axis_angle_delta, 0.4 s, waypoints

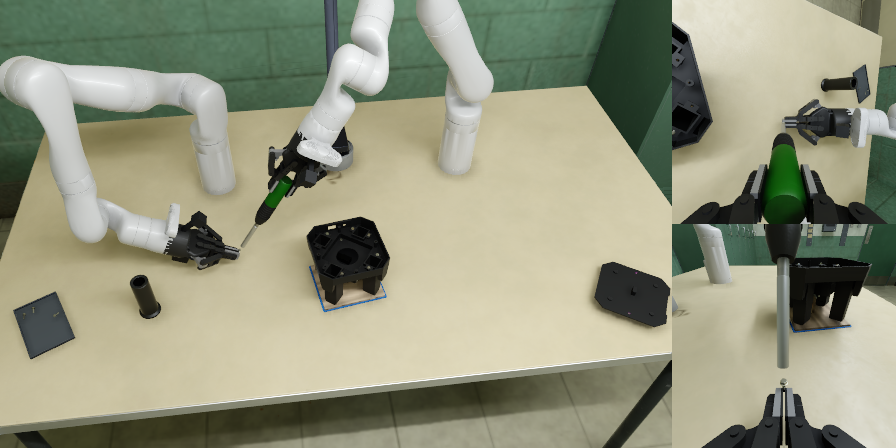R 359 -295 53, 1 88 -47, 100 -1 0, 2. L 360 -153 255, 0 -51 -86, 0 -86 51, 31. Camera 1292 -143 1121, -68 7 -73, 12 99 -1

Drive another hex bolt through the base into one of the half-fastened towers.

right position: 0.0 0.0 0.0; gripper: 0.0
left position: 0.0 -0.4 -0.5; rotation: 0.94 -0.33 0.13 0.2; gripper: 2.1
